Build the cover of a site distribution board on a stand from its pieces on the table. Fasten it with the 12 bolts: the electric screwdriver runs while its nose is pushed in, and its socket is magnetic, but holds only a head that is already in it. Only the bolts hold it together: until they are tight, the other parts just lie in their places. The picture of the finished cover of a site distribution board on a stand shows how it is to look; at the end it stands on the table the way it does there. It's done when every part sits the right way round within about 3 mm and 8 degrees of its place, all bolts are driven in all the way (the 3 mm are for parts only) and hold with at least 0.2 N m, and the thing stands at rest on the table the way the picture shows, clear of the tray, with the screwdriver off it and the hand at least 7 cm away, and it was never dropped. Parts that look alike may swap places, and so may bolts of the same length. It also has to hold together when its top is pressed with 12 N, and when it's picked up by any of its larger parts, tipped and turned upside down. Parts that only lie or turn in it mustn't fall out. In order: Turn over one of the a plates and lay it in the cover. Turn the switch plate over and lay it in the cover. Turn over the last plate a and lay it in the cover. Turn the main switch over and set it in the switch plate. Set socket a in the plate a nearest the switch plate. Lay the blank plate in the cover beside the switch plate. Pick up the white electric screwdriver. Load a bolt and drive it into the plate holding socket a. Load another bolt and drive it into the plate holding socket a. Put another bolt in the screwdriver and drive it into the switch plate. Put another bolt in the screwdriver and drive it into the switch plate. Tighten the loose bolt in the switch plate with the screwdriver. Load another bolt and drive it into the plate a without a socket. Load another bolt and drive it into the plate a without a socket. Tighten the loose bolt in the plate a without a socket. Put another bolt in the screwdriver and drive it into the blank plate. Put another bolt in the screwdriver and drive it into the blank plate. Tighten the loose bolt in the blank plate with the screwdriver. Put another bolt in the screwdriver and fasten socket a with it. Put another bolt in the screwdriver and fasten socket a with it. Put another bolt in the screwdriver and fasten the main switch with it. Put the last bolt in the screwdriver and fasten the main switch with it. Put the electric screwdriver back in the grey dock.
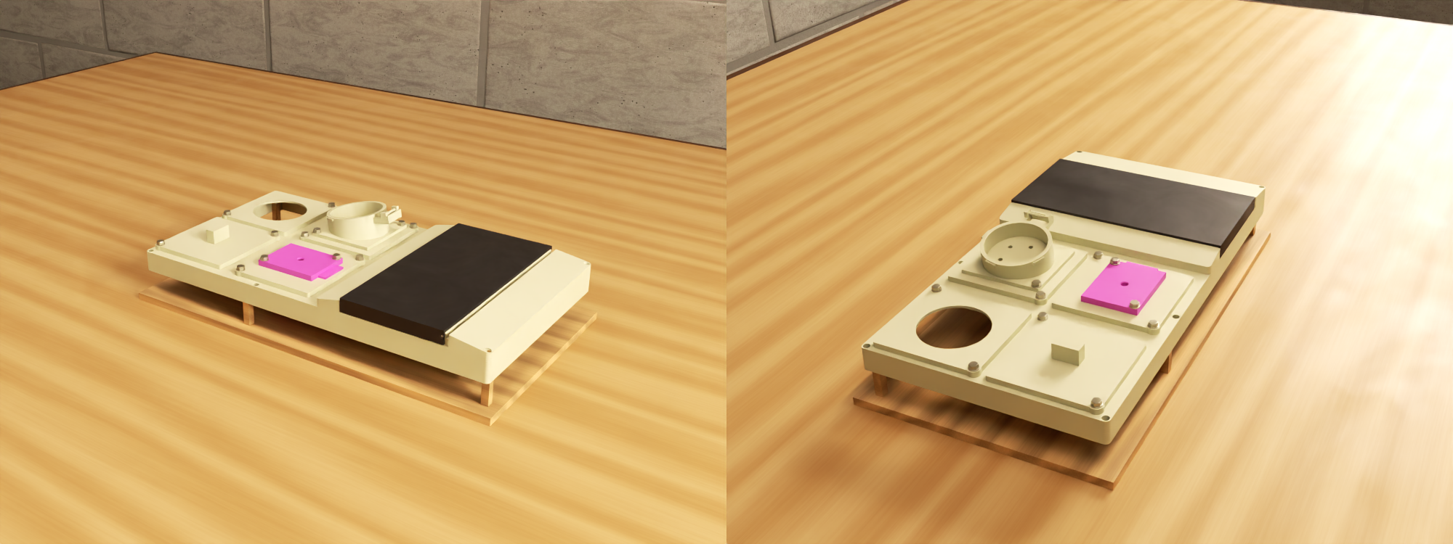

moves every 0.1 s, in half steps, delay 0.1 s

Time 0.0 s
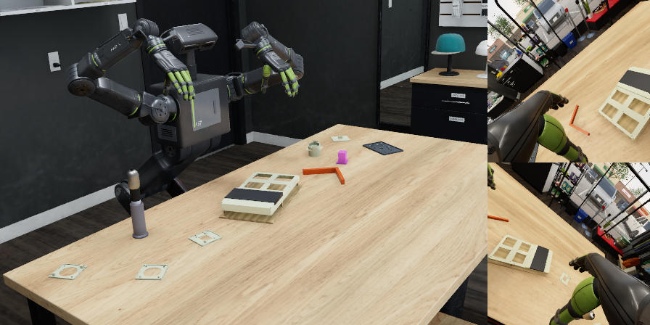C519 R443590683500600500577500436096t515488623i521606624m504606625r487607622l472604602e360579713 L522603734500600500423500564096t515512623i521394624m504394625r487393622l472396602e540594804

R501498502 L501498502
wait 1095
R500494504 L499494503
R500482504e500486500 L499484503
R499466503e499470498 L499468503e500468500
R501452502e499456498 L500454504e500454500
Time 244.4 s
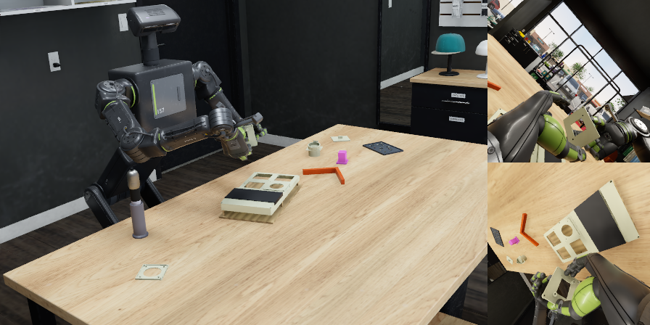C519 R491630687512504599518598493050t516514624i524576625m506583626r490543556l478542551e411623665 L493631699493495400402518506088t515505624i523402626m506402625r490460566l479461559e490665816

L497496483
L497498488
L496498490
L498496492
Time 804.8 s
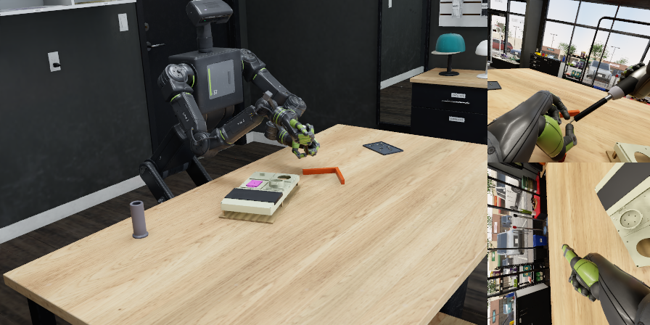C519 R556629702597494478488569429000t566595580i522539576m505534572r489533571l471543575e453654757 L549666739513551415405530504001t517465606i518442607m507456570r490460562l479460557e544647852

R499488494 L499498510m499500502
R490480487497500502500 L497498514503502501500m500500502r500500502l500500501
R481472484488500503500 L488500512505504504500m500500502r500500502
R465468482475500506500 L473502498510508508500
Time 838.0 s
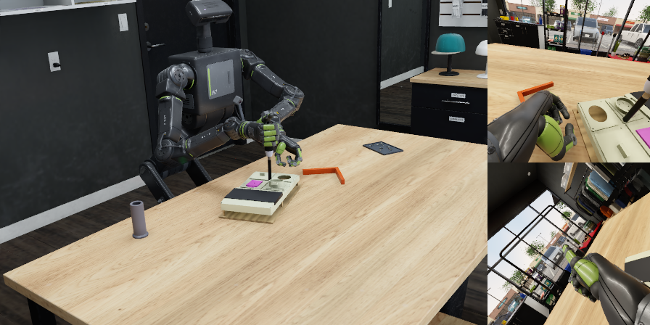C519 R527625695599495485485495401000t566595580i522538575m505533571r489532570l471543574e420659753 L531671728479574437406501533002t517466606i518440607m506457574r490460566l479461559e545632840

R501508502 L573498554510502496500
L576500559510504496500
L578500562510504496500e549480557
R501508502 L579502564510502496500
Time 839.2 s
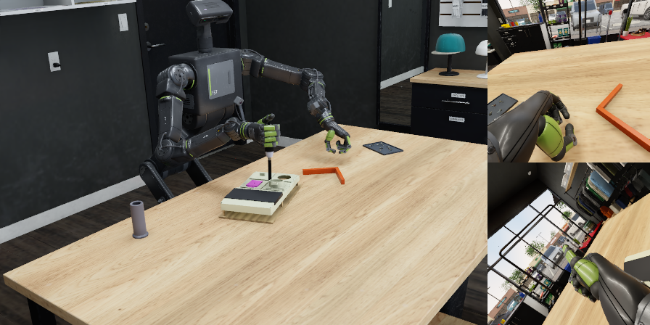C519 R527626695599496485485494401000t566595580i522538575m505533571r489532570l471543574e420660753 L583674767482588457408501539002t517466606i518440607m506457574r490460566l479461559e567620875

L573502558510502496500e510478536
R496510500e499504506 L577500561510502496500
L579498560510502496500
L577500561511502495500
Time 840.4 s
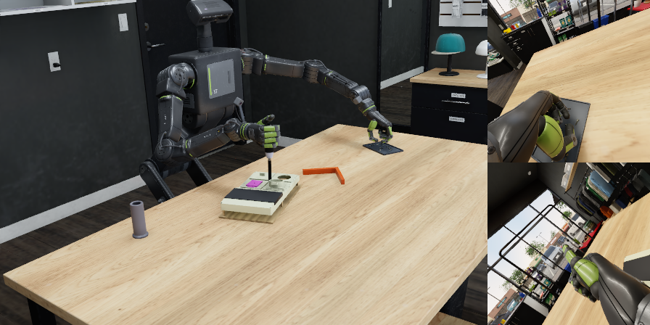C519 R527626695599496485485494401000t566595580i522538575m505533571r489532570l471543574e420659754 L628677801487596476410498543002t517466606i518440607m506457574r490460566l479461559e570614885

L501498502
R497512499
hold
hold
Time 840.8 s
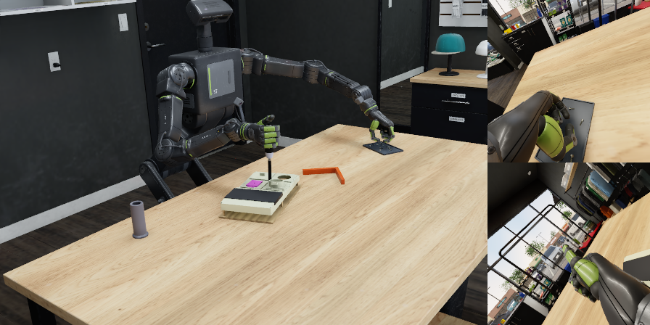C519 R527627695599496485485494401000t566595580i522538575m505533571r489532570l472543574e420660754 L630677802487597477410498543002t517466606i518440607m506457574r490460566l479461559e570614885

hold
hold
hold
hold
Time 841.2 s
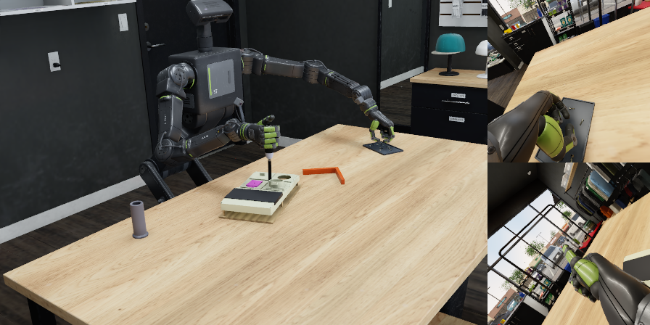C519 R527627695599496485485494401000t566595580i522538575m505533571r489532570l471543574e420660754 L630677802487597477410498543002t517466606i518440607m506457574r490460566l479461559e570614885

hold
hold
Ri500501494m500503494r500501496l500500499
Ri500501494
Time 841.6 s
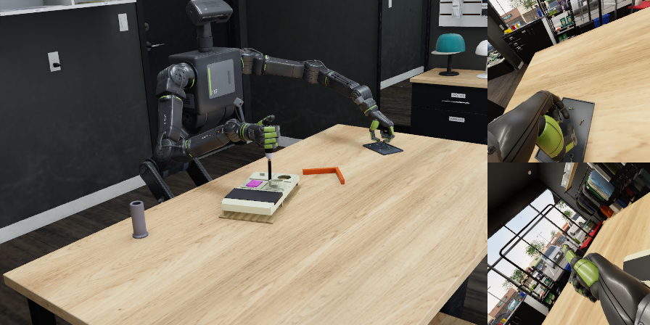C519 R527627695599496485485494401000t566595580i522537574m505533570r489532570l472543574e419659754 L630677802487597477410498543002t517466606i518440607m506457574r490460566l479461559e570614885

hold
hold
hold
hold
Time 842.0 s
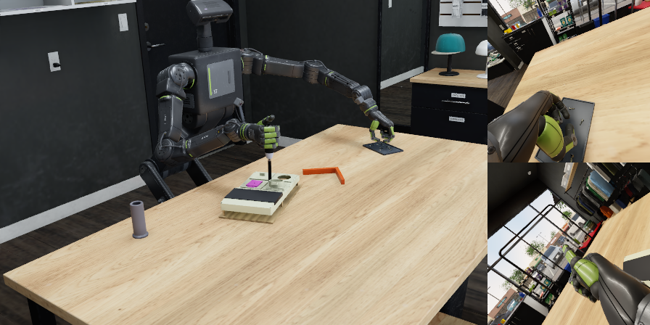C519 R527627695599496485485494401000t566595580i522537574m505533570r489532569l472542574e420660754 L630677802487597477410498543002t517466606i518440607m506457574r490460566l479461559e570614885

hold
hold
hold
hold
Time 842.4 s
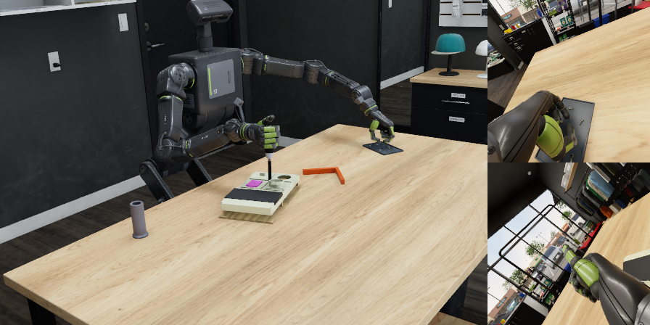C519 R527627695599496485485494401000t566595580i522537574m505533570r489532569l472542574e420660754 L630677802487597477410498543002t517466606i518440607m506457574r490460566l479461559e570614885

hold
hold
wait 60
R497508502
R497504502 L496502498
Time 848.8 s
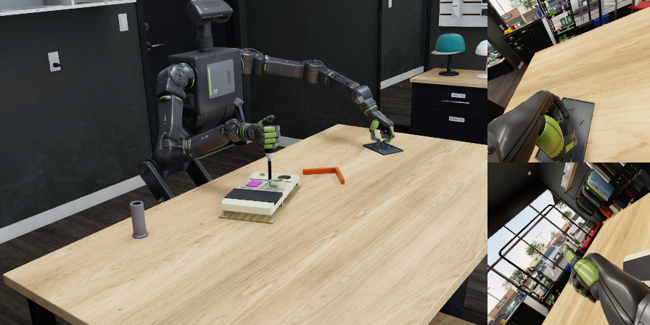C519 R527627695599496485485494401000t566595580i522537574m505533570r489532569l472542574e420660754 L630677802487597477410498543002t517466606i518440607m506457574r490460566l479461559e570614885

R497500502 L493508493500498500500
R498498501 L492514486499496498500
R497498499503500498500 L491516485501494497500
R496498493508500498500 L490518487502494499500
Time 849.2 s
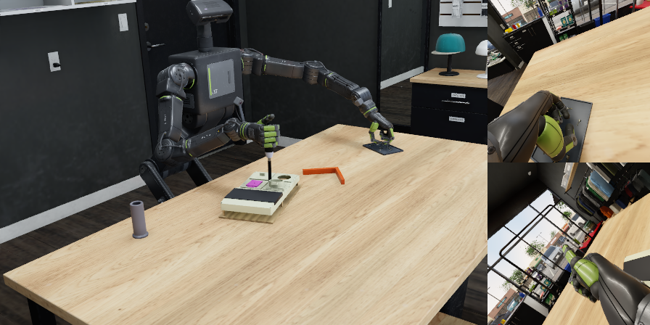C519 R527626695599496485485494401000t566595580i522537574m505533570r489532569l472542574e420659754 L629679801488596477409499542002t517466606i518440607m506457574r490460566l479461559e570615884

R494498483514500496500 L492516491500496500500
R494500471521500496500e500484477 L498516497
R492502460527500495500 L500512500
R490506457529502494500e499476475 L497508499
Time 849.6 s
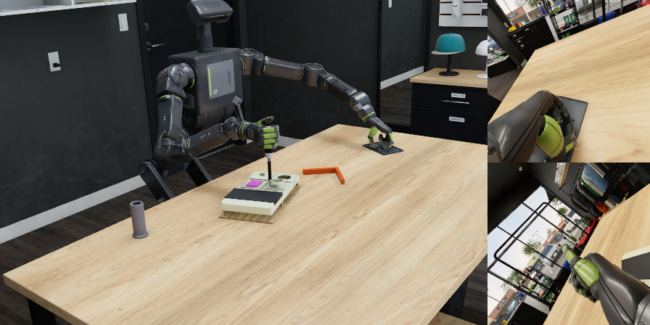C519 R526626690599495485485506401000t566595580i522537574m505532570r489532569l472542574e419656749 L628684798489597477408499539002t517466606i518440607m506457574r490460566l479461559e569618881

R487506456529502494500 L497504499
R489508460529500494500
R491508463526500493500 L498504501t500496501i500504501
R493508474518502496500
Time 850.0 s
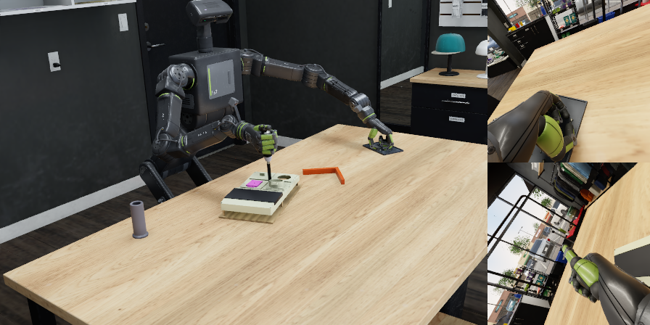C519 R524628680598494483486527405000t566595580i522537574m505532570r489532569l472542574e419651745 L628684798489597476408499539002t517466606i518441607m506457574r490460566l479461559e569618881

R493504485511502498500 Li500504501
R497496495506500499500 Lt500498500i500505500
R497490499 Li501505500
R496480498r500501495e496488490 Lt500499500
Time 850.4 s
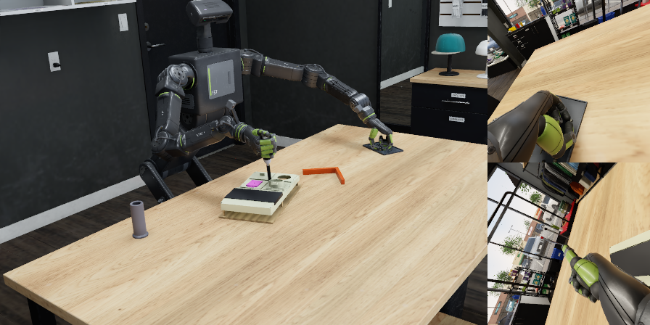C519 R523629677598494483486535407000t566595580i522537574m505532570r489532569l472542574e418649743 L628684798489597476408499539000t518461606i519446608m506457574r490460566l479461559e569618880

R495474496 Lt500501500i500501500r500499499
R496476498 Lt500500499i500501499m500500498r500500497l500500498
R498478501 Lt500498499i500502499m500500497
R501472502 Lm500500497r500500497l501500497
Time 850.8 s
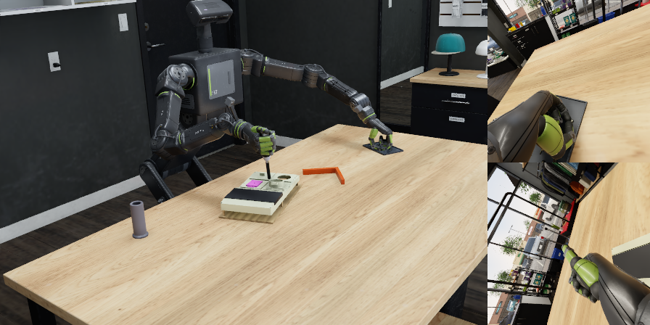C519 R523625676598493482486535407000t566595580i522537574m505532570r489531569l472542574e418648742 L628684798489597476408499539000t518461605i519448607m506457573r490460565l479461559e569618881

R501470502 Lt500498500m500500497r500500497
R499474503 Lm500500497l500499498
R498480501 Lr500499498l500499498
R498488501 L498500504m500499498
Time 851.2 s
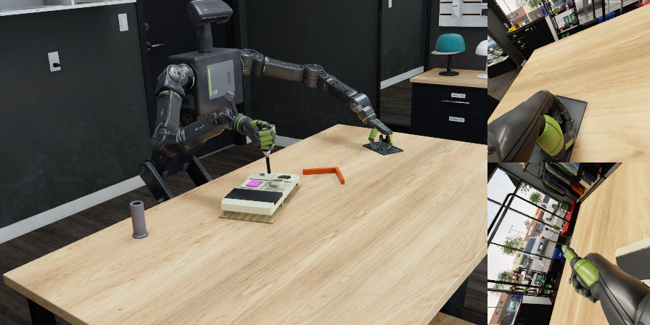C519 R523620676598493482486535407000t566595580i522537574m505532570r489531569l472542574e419645740 L628684798489597476408499539000t518461605i519448607m506457569r490460561l479460555e569618881

R498494501 L498496504
L498492504r499499499e502490499
L497486502i500503499
L497478502
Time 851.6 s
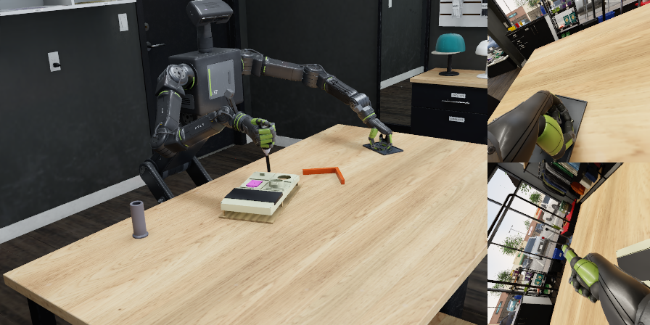C519 R523619675598493482486535407000t566595580i522537574m505532570r489531569l472542574e419645740 L628684798489597477408499539000t518461606i519448608m506456567r490459560l479460554e569617881

L497478502
L498480501
L498484501
hold
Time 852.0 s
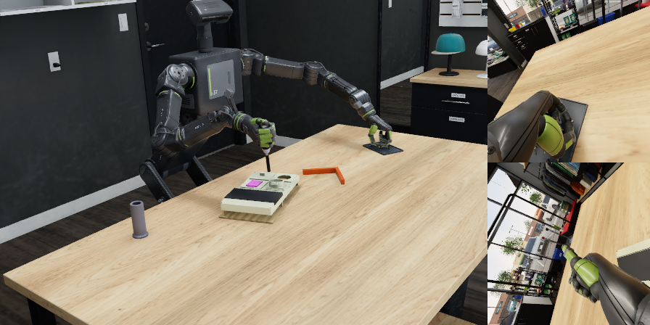C519 R523619675598493482486535407000t566595580i522537574m505532570r489531569l472542574e419645740 L627680798489597477408499539000t518461606i519448608m507456567r490459560l479460554e570615882

L498494501
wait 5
R499496503
R506494506502498499500 L493496497
R517490508507496496500 L484494493496498500500
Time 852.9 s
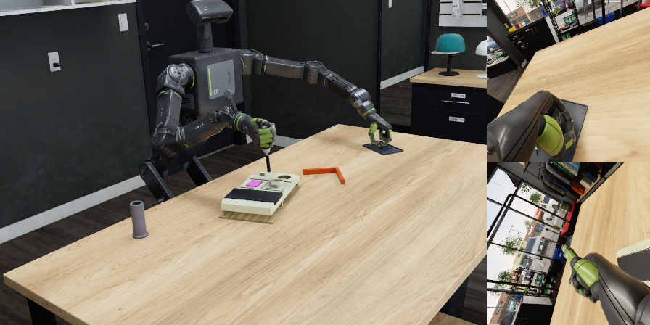C519 R523619675598493483486535407000t566595580i522537574m505532570r489531569l472542574e419645740 L627679798489597477408499539000t518461606i519448608m507456567r490459560l479460554e570615882

R535486516515494493500e531492493 L469494484491498501500
R556480522520490490500 L453494477489496502500
R572478529527488486500 L439488462486496504500
R582474534529486482500e571488501 L432484450482494504500
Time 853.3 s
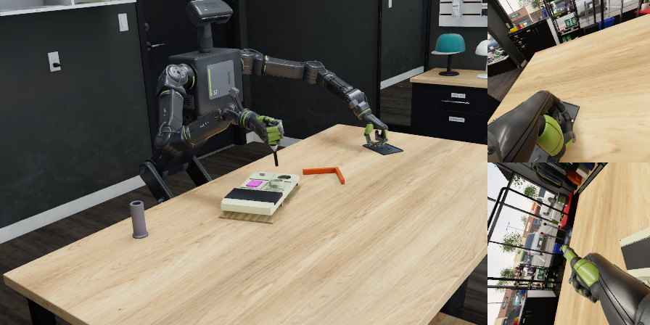C519 R531617678598489486493544411000t566595580i522537574m505532570r489531569l472542574e425644739 L621678794489595472407500537000t518461606i519448608m507456567r490459560l479460554e570615884

R579474533529486482500 L427486446482494504500
R565476526527488486500 L428490448482496504500e496512486
R546482521520490490500 L428490448482496504500
R527486514510494494500 L430490447482494504500
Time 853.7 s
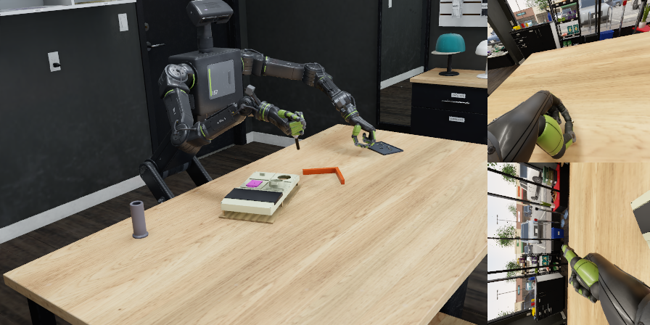C519 R548612685597478493508562422000t566595580i522537574m505532570r489531569l472542574e440641740 L606675782488590459406502533000t518461606i519448608m507456567r490459560l479460554e569617883

R511492507505496497500 L426490449482494504500
L423486451480494503500
R497496502501500502500 L423484451480494503500e488526472
L426484452482494504500
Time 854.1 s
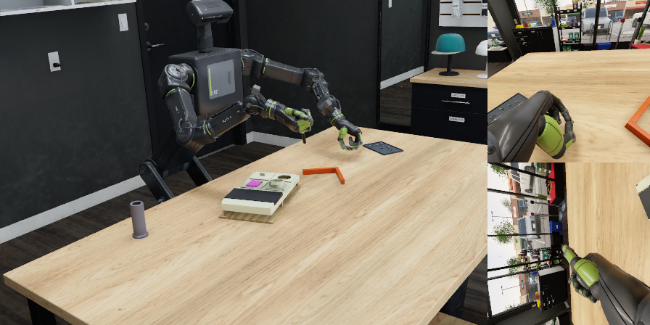C519 R552610687597475495513566426000t566595580i522537574m505532570r489531569l472542574e443640741 L588673768488582444404504528000t518461606i519448608m507456567r490459560l479460554e567625878

R499496503 L428488455482494504500
L428490455482496504500
L430492454483496503500e478532460
L429494450483494503500
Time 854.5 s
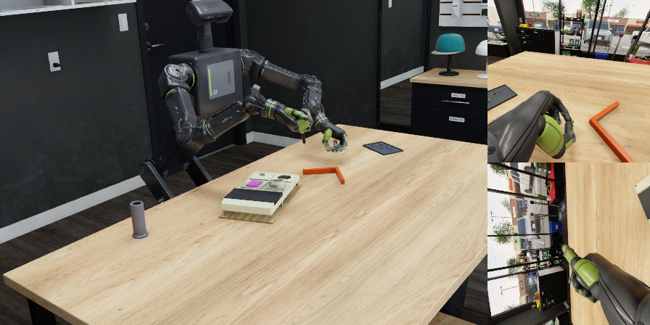C519 R552610687597476495513566426000t566595580i522537574m505532570r489531569l472542574e443640741 L573670757488573433403505523000t518461606i519448608m507456567r490459560l479460554e562632870

L426494449480494503500e467534450
L430488451480494503500
L437486454483494503500
L444486459485496502500
